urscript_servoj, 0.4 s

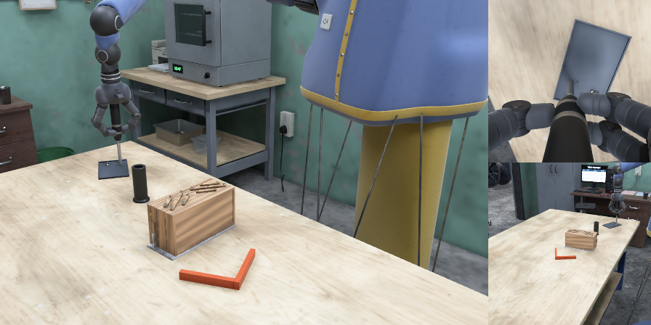R joints 107 51 -126 106 -70 3 139, 708 -407 119, -3 -8 -100, 100 7 -3, 16, tips 0 -24 159, 15 16 159, -15 13 159. Torso joints 717. Base. Camera 939 1100 593, -39 -85 -37, -91 41 0
servoj([1.8756, 0.8831, -2.2056, 1.8585, -1.2226, 0.0449, 2.4197])
rq_move(229)
set_thumb([0.000, -0.024, 0.159])
set_index([0.015, 0.016, 0.159])
set_middle([-0.015, 0.013, 0.159])
set_torso([0.717])
set_base([0.000, 0.000, 0.0000])

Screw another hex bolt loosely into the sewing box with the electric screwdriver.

servoj([1.8926, 0.8680, -2.2301, 1.8815, -1.1916, 0.0334, 2.1492])
rq_move(255)
set_thumb([0.000, -0.012, 0.153])
set_index([0.015, 0.005, 0.152])
set_middle([-0.015, 0.005, 0.156])
set_torso([0.716])
